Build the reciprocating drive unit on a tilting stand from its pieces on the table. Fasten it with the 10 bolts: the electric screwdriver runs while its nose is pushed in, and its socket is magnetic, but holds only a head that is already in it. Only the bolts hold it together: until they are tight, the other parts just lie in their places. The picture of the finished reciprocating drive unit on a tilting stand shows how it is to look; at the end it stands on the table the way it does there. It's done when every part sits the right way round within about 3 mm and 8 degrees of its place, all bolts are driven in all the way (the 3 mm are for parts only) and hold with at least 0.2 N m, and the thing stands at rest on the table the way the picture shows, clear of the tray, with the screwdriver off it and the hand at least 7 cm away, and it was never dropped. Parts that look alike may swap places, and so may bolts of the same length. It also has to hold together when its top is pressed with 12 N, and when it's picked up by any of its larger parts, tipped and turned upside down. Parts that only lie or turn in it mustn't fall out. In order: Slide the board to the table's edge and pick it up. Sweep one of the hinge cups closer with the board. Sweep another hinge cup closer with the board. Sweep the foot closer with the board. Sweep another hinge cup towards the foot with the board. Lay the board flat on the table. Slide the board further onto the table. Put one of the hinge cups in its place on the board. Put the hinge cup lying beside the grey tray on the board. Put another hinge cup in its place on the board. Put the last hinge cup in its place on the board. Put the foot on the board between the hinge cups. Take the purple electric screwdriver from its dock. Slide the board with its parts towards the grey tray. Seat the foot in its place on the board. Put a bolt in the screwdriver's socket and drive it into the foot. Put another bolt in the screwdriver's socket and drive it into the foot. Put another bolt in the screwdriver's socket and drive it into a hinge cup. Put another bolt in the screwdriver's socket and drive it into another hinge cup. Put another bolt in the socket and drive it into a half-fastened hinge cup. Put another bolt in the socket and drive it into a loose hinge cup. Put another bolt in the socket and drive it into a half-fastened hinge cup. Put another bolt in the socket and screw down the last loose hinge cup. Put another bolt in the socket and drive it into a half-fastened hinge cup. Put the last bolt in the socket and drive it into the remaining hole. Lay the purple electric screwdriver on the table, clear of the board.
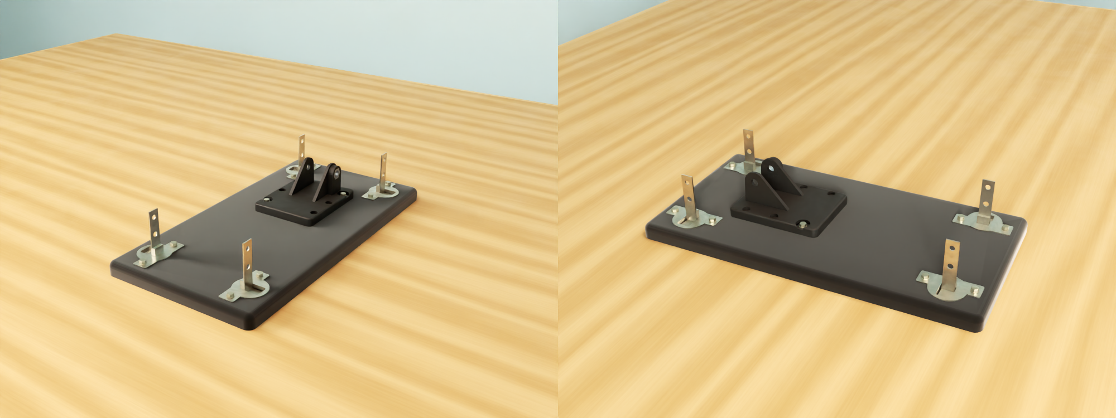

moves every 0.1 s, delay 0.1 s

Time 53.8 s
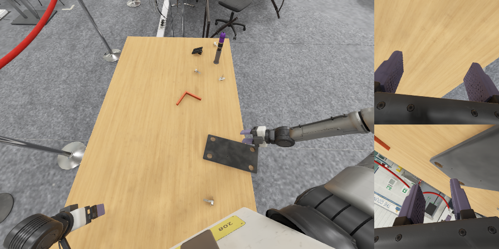C566 R580659304423560523530565430040e646555283 L408639219500600500408500460094e389605141 E476566

R542505476521491514500
R541507473522493514500
R538510469522494514500
R535511466521495513500
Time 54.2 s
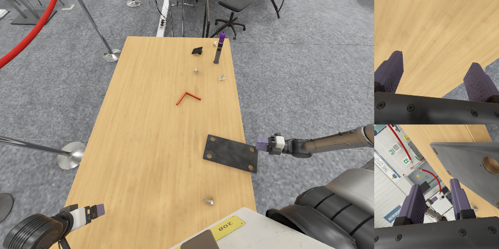C566 R599660294410535526522588459040e651564274 L408639219500600500408500460094e389604141 E476566

R533512466520497512500
R531513467519498511500
R523517473516498509500
R513520481512499507500e498538471
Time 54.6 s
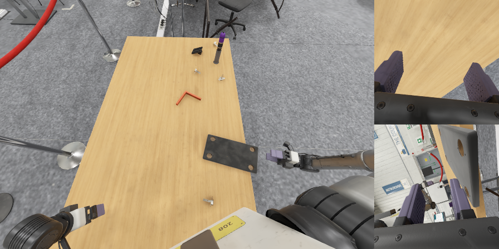C566 R614665279404510527507599488040e656580257 L408639219500600500408500460094e389604141 E476566

R503524491507500504500
R495527499
R489525503
R485520504500500500500
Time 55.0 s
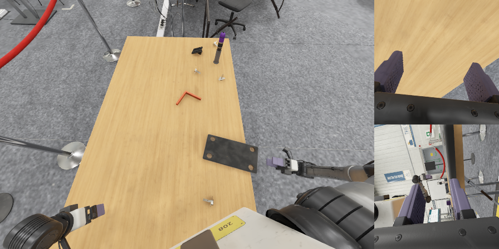C566 R616677274404500527500600500040e653598246 L408639219500600500408500460094e389604141 E476566

R481512505
R478505506
R478501506
R478501506
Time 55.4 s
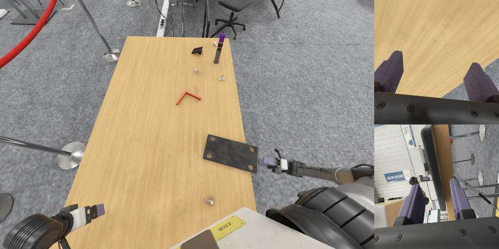C566 R607681276404500527500600501040e652602245 L408639219500600500408500460094e389604141 E476566

R479500506
R481499505
R487499504
R491500502
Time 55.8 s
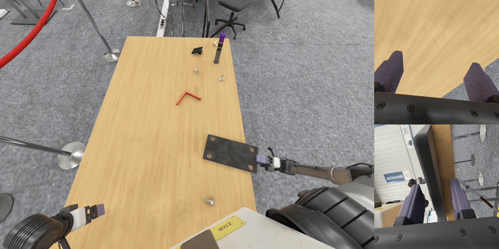C566 R599681278404500527500600501040e651603246 L408639219500600500408500460094e389604141 E476566

R495500501
R497500501
hold
hold
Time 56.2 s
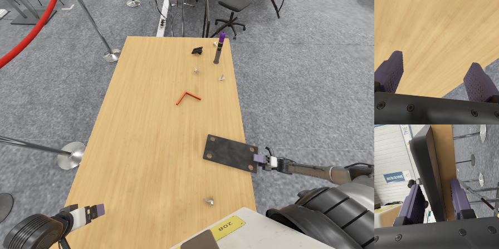C566 R596681279404500527500600501040e651603246 L408639219500600500408500460094e389604141 E476566

hold
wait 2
R500501500500500500460
hold
hold
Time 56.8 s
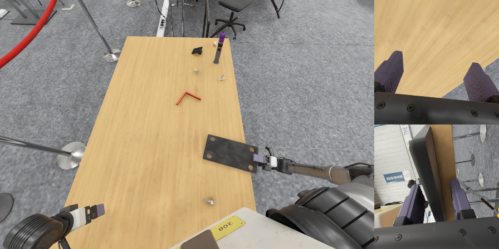C566 R596681279404500527500600501040e651603246 L408639219500600500408500460094e389604141 E476566

hold
hold
hold
hold
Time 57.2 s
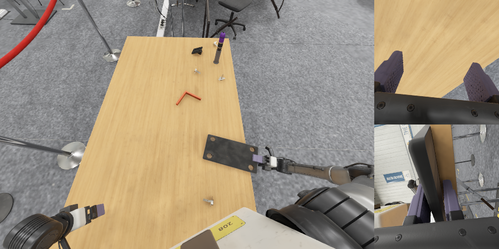C566 R596681279404500527500600501017e651603246 L408639219500600500408500460094e389604141 E476566

hold
R500500500
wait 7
R500499500
R500498500
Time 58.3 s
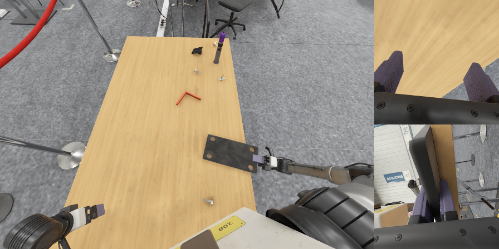C566 R596681279404500527500600500013e651603246 L408639219500600500408500460094e389604141 E476566

R500495500
R500492500
R500488500
R500482501
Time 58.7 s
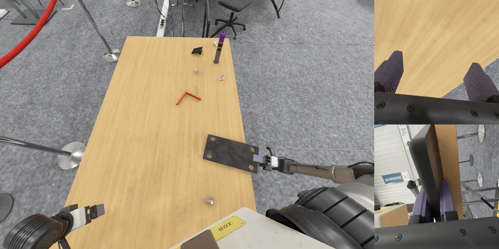C566 R596678279404502527502600500013e653599247 L408639219500600500408500460094e389604141 E476566

R500477501501500503500
R500473501
R500471500
R500470499
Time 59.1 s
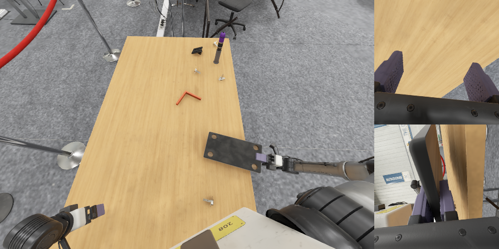C566 R596669279404501528502600500013e655592250 L408639219500600500408500460094e389604141 E476566

R500472500
R500476501
R499483500
R499488500
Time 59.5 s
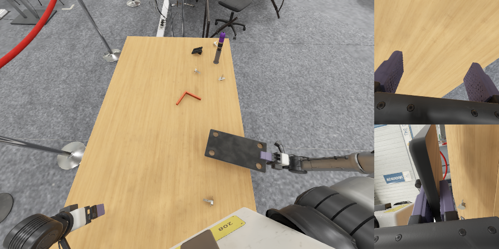C566 R596659279404501527502600500013e656579258 L408639219500600500408500460094e389604141 E476566

R500493500
hold
hold
hold
R500499500500500503500
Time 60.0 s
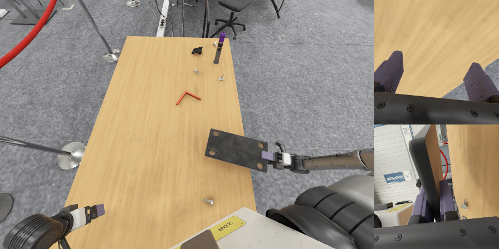C566 R596657279404501527501600500013e656576261 L408639219500600500408500460094e389604141 E476566

hold
hold
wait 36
B500500501
B500500511
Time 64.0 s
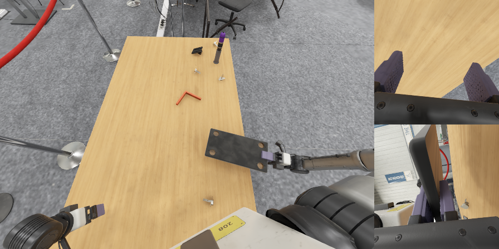C566 R596657279404500527500600500013e656577261 L408639219500600500408500460094e389604141 E476566

B500500528
B500500544
B500500554
R499499500501500502500 B500500555
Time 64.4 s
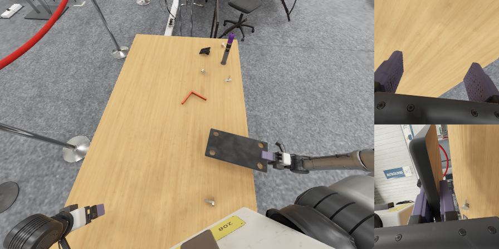C566 R589664282403500523500600500013e648584269 L404647215500600500410500457094e389612133 E476566

B500500547
B500500532
hold
hold
